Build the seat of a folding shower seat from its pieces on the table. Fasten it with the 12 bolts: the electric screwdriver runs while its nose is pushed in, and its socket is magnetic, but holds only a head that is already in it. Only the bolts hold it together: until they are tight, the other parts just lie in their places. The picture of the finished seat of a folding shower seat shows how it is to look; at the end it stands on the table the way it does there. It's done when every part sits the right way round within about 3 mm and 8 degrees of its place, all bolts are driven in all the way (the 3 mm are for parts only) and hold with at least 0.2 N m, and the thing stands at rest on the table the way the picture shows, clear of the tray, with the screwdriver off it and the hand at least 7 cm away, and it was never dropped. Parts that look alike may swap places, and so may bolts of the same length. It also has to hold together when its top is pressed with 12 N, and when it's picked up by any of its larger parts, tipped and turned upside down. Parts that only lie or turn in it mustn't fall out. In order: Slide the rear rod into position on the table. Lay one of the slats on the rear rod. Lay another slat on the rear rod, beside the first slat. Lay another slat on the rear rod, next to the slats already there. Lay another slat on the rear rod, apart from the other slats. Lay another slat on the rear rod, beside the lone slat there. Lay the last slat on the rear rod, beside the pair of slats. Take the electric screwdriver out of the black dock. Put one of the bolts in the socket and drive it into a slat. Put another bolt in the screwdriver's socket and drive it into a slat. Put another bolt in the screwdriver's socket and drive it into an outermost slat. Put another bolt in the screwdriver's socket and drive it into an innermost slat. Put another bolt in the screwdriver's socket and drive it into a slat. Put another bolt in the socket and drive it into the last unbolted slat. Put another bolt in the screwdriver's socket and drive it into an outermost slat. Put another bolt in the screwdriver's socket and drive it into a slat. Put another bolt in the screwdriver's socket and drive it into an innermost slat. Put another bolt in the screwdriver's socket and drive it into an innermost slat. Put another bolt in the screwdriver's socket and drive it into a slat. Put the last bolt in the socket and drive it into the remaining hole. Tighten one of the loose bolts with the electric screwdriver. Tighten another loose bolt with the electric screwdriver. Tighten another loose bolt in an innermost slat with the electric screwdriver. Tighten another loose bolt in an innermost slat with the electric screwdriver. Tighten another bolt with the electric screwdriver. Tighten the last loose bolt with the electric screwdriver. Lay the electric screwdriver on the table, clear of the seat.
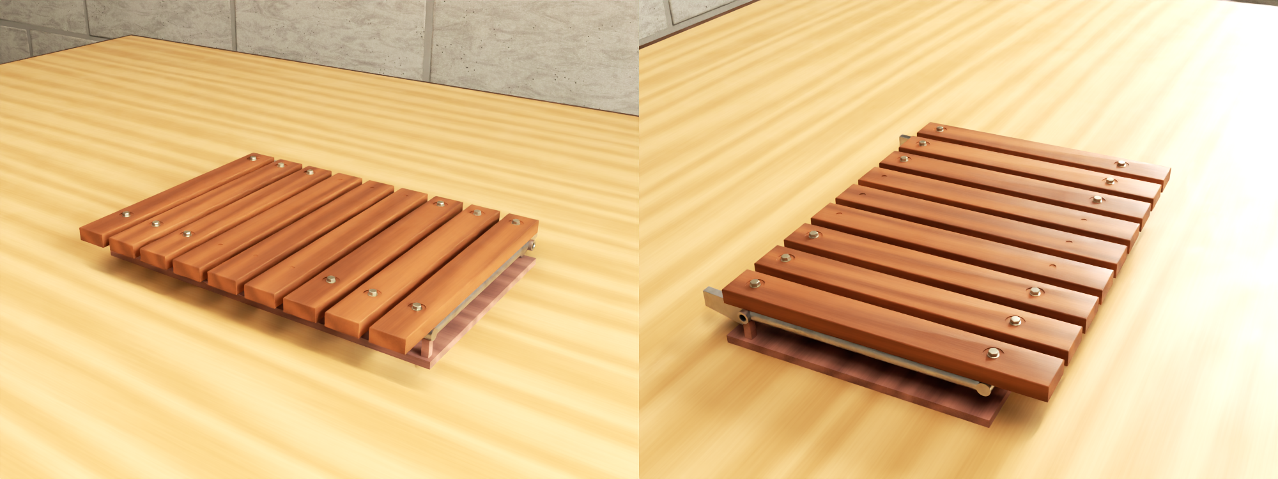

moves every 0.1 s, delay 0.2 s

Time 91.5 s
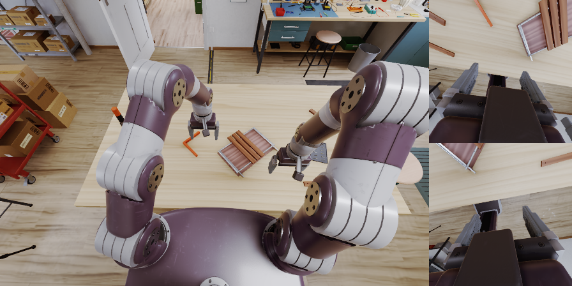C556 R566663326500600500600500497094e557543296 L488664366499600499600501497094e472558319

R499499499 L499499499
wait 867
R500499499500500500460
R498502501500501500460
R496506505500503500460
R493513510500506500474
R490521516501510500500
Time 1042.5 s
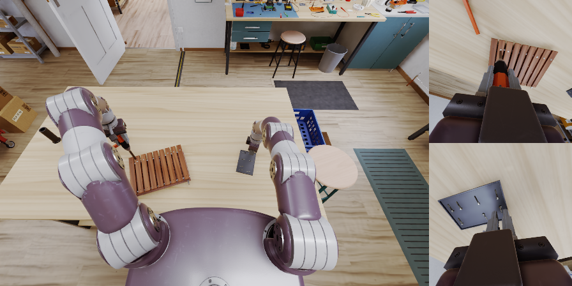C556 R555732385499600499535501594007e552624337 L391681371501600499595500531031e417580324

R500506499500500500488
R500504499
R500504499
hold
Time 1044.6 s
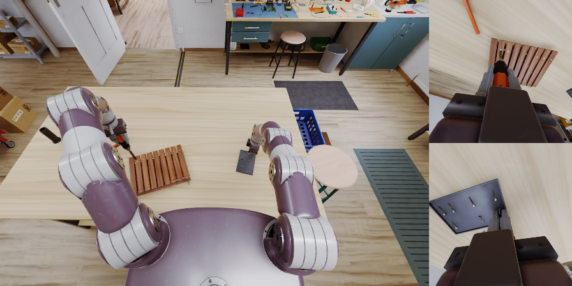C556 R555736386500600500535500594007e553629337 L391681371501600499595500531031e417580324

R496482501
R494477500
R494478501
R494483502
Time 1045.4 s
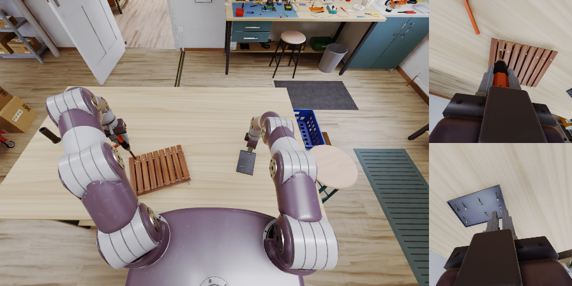C556 R551725387500600500535500594012e550617338 L391681371501600499595500531031e417580324

hold
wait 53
R501499499500500501496
R503503498
R506508497
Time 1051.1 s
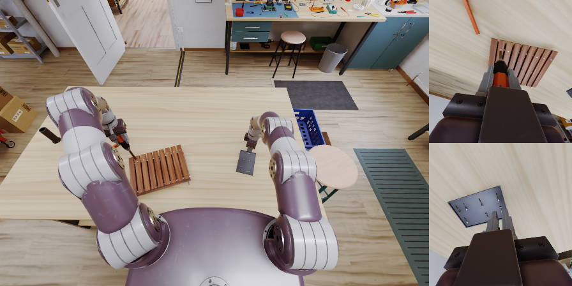C556 R551725387499600500536501593009e550617338 L391681371501600499595500531031e417580324

R509513496
R512518495
R510518495
R506513497
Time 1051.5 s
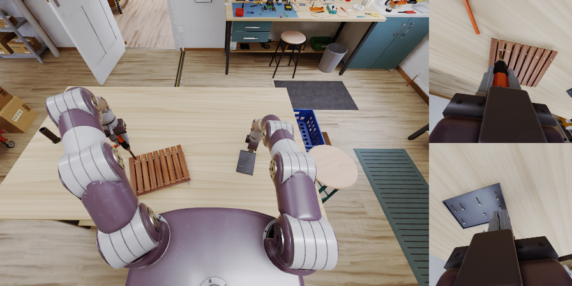C556 R554731386499600499535501593006e552623338 L391681371501600499595500531031e417580324

R503509498
R501507498
R500505499
R500503499
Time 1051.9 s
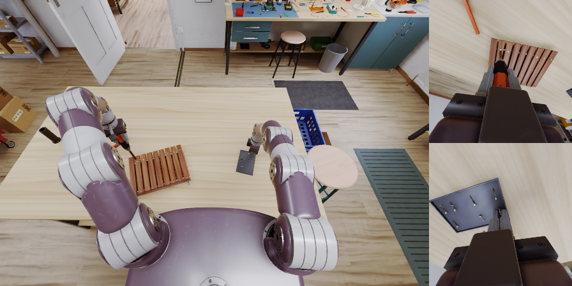C556 R556736385499600499535501594006e553629337 L391681371501600499595500531031e417580324

R500503499
hold
hold
hold
hold
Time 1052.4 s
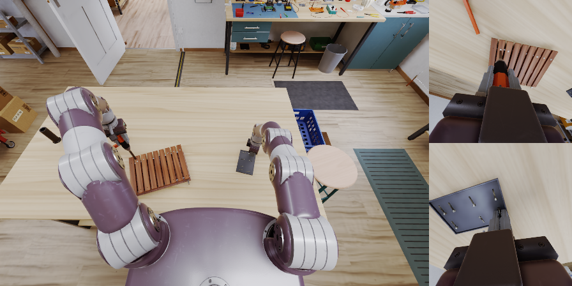C556 R556736386499600500535501593006e553630337 L391681371501600499595500531031e417580325

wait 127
R500501499
R500498499
R499494499500502500500
R499490500500505500506
R501488500500511500500
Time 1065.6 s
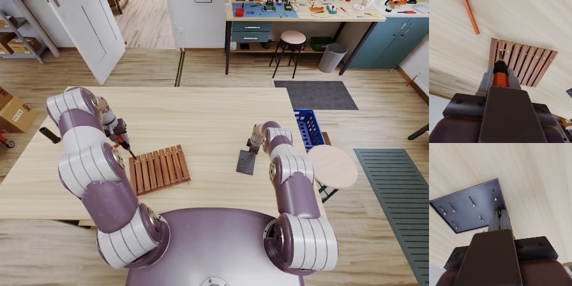C556 R555735385499600500537501593006e553628337 L391681371501600498595500531031e417580324

R501487500500517500500
R501489501500523500500
R501491503500528500500
R501493503500531500500
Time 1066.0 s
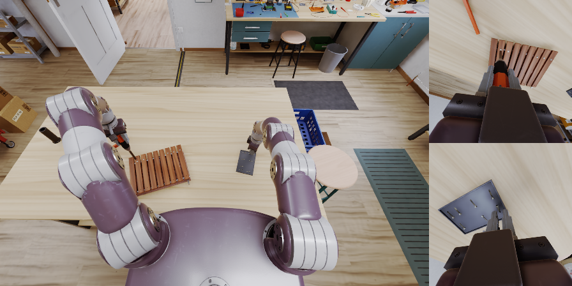C556 R555731386499600500555500584012e553624337 L391681371501600499595500531031e417580324

R501492504500532500500
R500492503500532500500
R500492502500531500500
R500492502500531501500
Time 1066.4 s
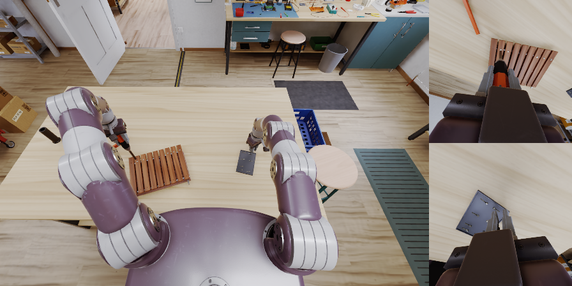C556 R555728388500600500587500549012e553622338 L391681371501600499595500531031e417580324

R500492503500532501500
R501493503500531500500
R501495502500529500500
R500497502500524500500
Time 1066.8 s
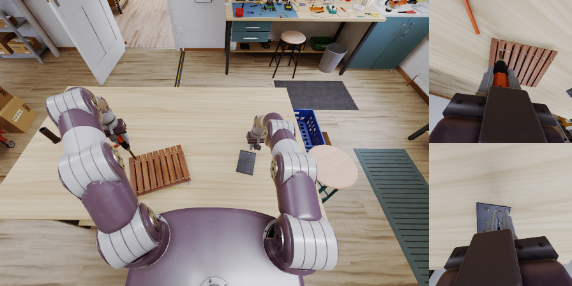C556 R555724390500600500600500496012e552620338 L391681371501600499595500531031e417580324

R500499501500519500500
R501501500501512500500
R501502499501506500500
hold
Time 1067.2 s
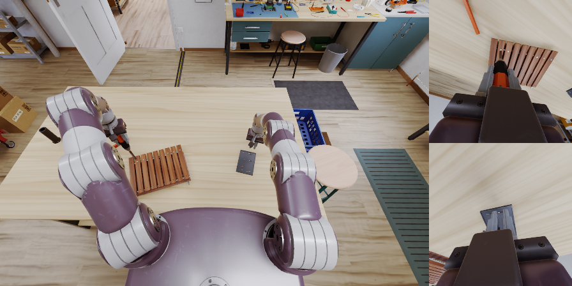C556 R555724391500600500594500467012e552621338 L391681371501600499595500531031e417580324

R500500499
R500500499500500500500
hold
R501499498
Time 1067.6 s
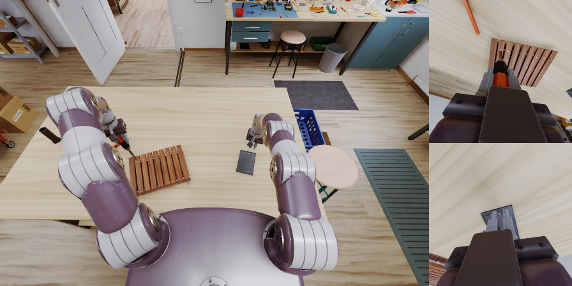C556 R555725391500600500594500465012e552622338 L391681371501600499595500531031e417580324

hold
hold
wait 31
R501500498500500500512
R500503496
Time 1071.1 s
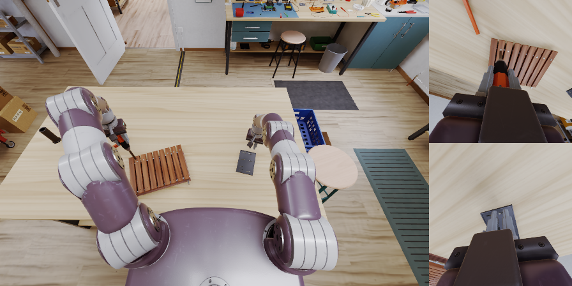C556 R555725391500600500594500465012e552622338 L391681371501600499595500531031e417580324

R498506493
R497511488
R497514486
R498514487
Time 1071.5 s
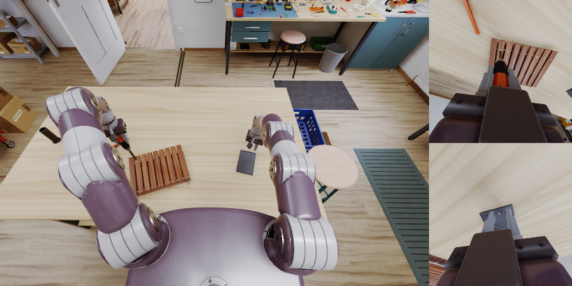C556 R554727389500600500594500465024e551623338 L391681371501600499595500531031e417580324

R499512490
R500510494
R500508496500499501500
R501505498
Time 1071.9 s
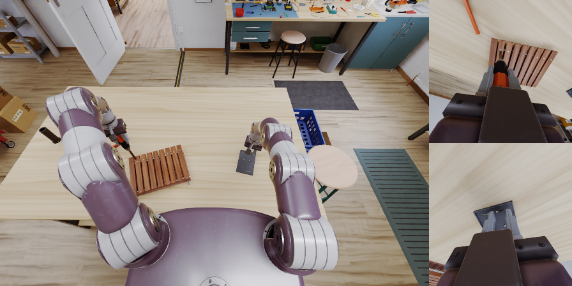C556 R553734385500600500594500465024e551626337 L391681371501600499595500531031e417580324

R501504499
R501503499
R501502500
R501501499
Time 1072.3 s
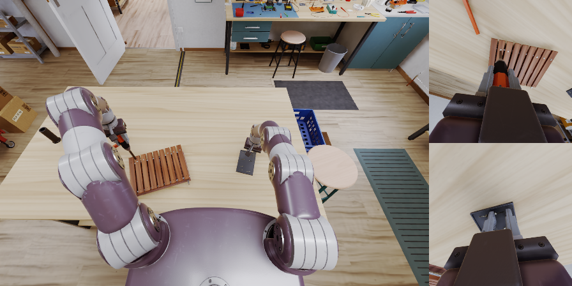C556 R553737384499600500594501466024e551628337 L391681371501600499595500531031e417580324

hold
hold
hold
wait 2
R501500499500500500495
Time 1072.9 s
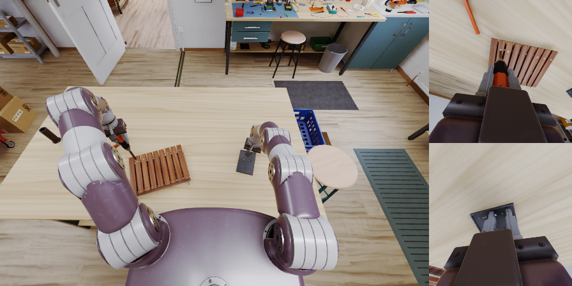C556 R553737385500600500594500466024e551629337 L391681371501600499595500531031e417580324

hold
R501500498500500500495
hold
hold
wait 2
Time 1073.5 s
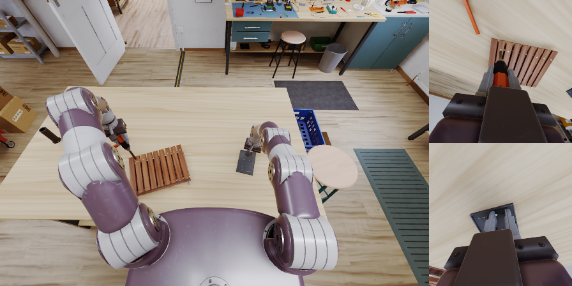C556 R553737385500600500594500466020e551629337 L391681371501600499595500531031e417580324

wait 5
R501499498
R500497498
R499495498
R498493496
R496494493
R494497490
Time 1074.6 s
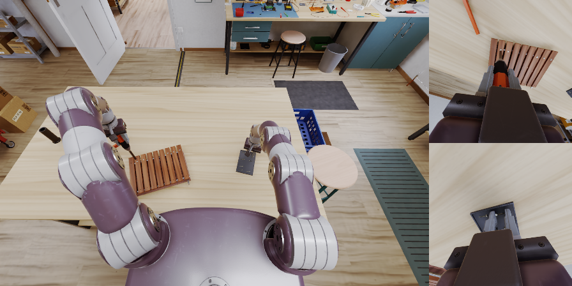C556 R553736384500600500594500466020e551626337 L391681371501600499595500531031e417580324

R495500491
R497504494
R499505497
R500503498
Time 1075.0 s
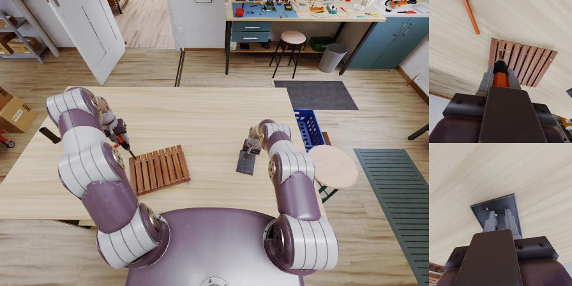C556 R551736381500600500594500466020e550624337 L391681371501600499595500531031e418580324

R500501499
hold
R501500499500500500514
R501500499500500500506
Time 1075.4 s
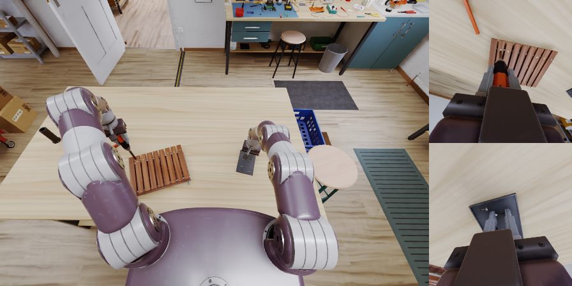C556 R550737381500600500594500466020e549625337 L391681371501600499595500531031e417580324

hold
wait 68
R501499499
R501496499
R501493499
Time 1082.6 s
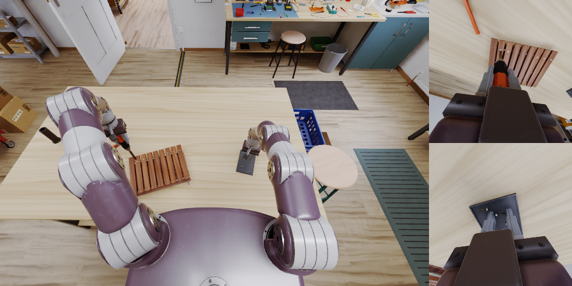C556 R550737381500600500594500466026e549625337 L391681371501600499595500531031e417580324

R501489499500498500500
R501487499500494500495
R500486499500489500500
R500487500500482500495
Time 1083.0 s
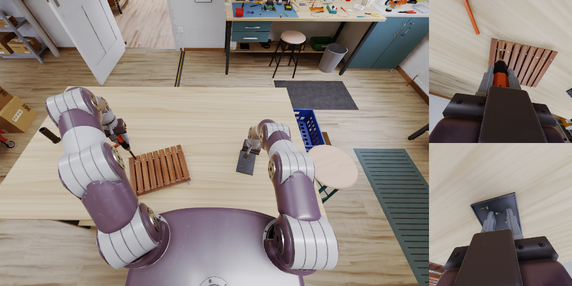C556 R550734381500600500595500468026e549621337 L391681371501600499595500531031e417580324

R500490501500475500500
R499492501500471500496
R499493500500469500500
R499493500500468500500
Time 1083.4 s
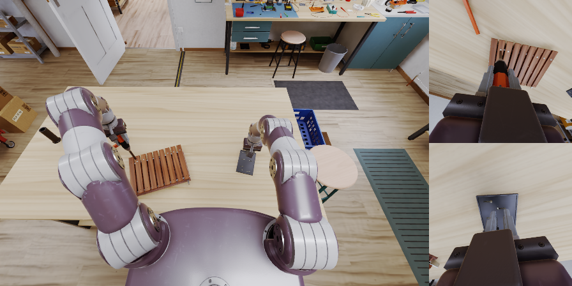C556 R550729381500600500600500493016e549617337 L391681371501600499595500531031e417580324

R500493501500467500500
R500493501499467500500
R500493501499467500500
R499493501500468500500
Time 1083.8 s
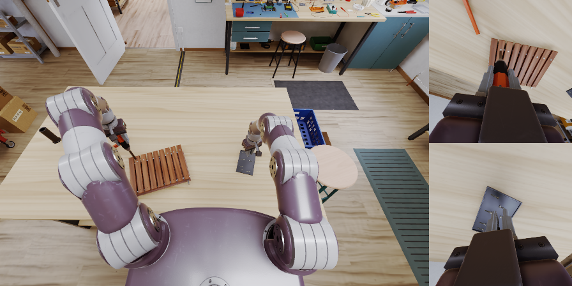C556 R549726382500600500588500548012e549615338 L391681371501600499595500531031e417580324

R499494501500469501500
R499496500500472501500
R500498499500477500500
R501500499500483500500
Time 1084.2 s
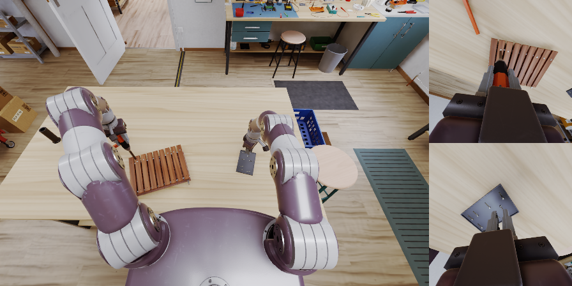C556 R548724383499600499559501580012e548613338 L391681371501600499595500531031e417580324

R501502499500490500500
R501503499501496500500
R500501499501499500500
hold
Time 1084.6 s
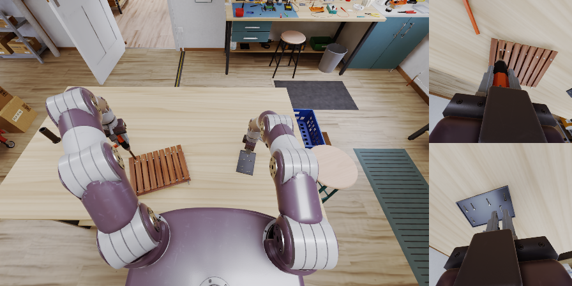C556 R548725383499600499535501594012e548614338 L391681371501600499595500531031e417580324

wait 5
R501499499
hold
hold
hold
R501499499
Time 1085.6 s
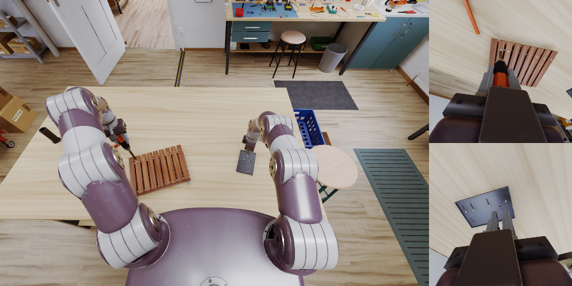C556 R548725383499600500535500594012e548614338 L391681371501600499595500531031e417580324

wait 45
R501499499500500500496
R503503498
R506508496
R509514494
R511518494
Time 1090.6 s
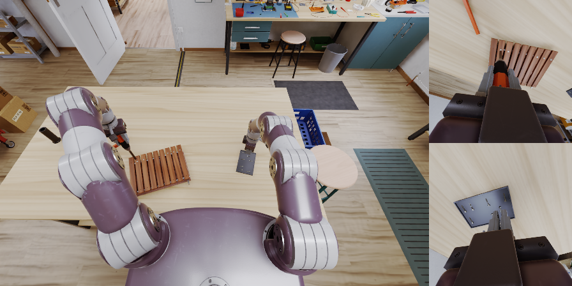C556 R549727383500600500535501594007e549616338 L391681371501600499595500531031e418580324

R509516496
R505512497
R502509498
R501507498
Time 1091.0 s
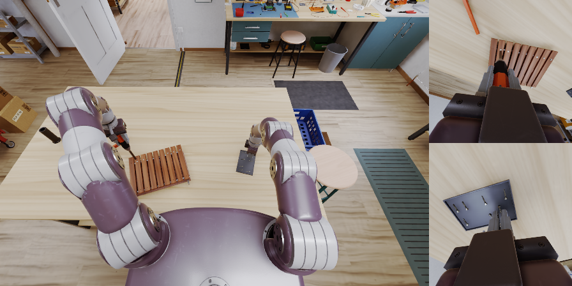C556 R552734381499600500535501594007e551622337 L391681371501600499595500531031e417580324

R500504500
R500503500
R501501499
R501500499
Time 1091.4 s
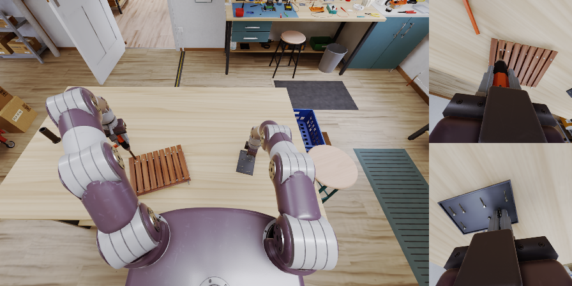C556 R552737381500600500535501594007e551626337 L391681371501600499595500531031e417580324

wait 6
R501500498
R501501498500500500493
hold
hold
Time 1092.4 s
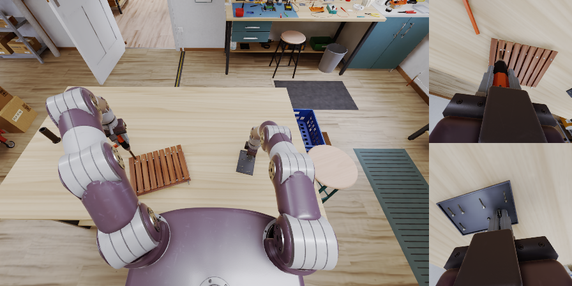C556 R552737381500600500535500594007e551626337 L391681371501600499595500531031e417580324

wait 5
R501500498
R501499498
R501494498
R501486499
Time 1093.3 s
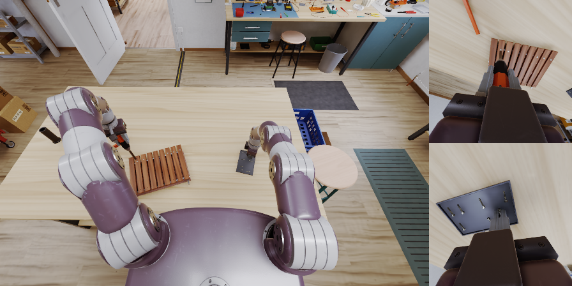C556 R553737381500600500535500594002e551626337 L391681371501600499595500531031e417580324

R501479500
R501476498
R501478498
R501484499
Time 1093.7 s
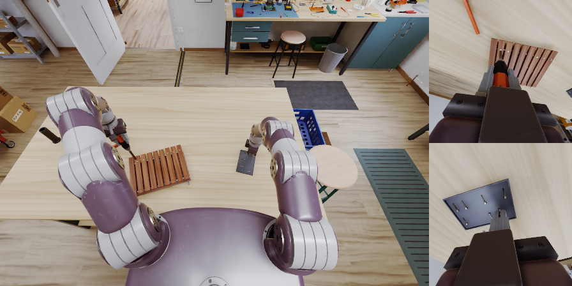C556 R553729381500600500535500594002e551617337 L391681371501600499595500531031e417580324

R501491499
hold
hold
hold
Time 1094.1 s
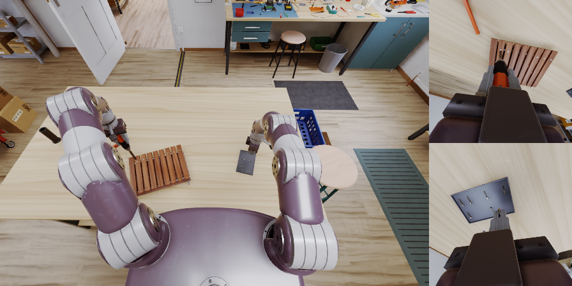C556 R553725381500600500535501594002e551613337 L391681371501600499595500531031e417580324

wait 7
Re500498505
hold
Re500498505
R500498499 L502497499
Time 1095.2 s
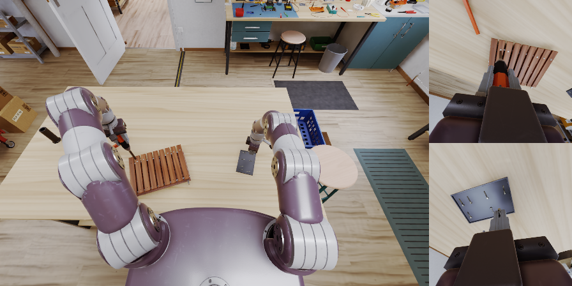C556 R553725381500600499535501594002e551612339 L391681371501600499595500531031e417580324

R501494498 L507496498
R501487499 L513495498
R500477499 L522493497
R499470500501500500500 L531491495
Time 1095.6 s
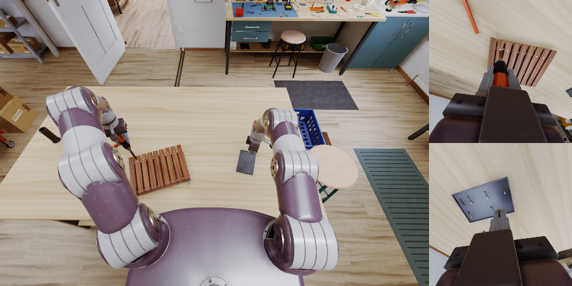C556 R553722381500600500535500594002e551608339 L394680370500600499595500531031e419578324

R498471500504503500500 L539490494
R496478499508506501500 L545489495
R492492499514510502500 L547488495
R490503500518513501500e492490500 L546488494
